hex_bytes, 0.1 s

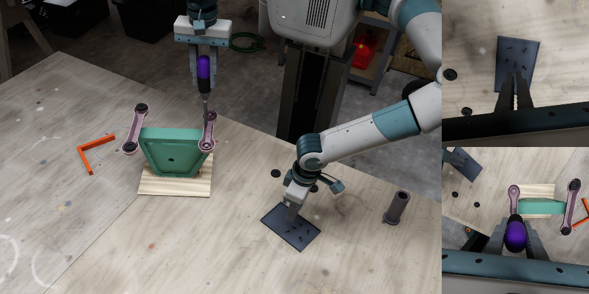R -39 606 862, 0 100 0, -98 0 19, 33. L 201 922 671, -5 100 3, -48 0 -88, 6. Base. Camera 976, 0 70 72, 100 0 0

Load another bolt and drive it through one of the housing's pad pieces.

8017FB7FE800800800D1B800800800800800800EFA800800800
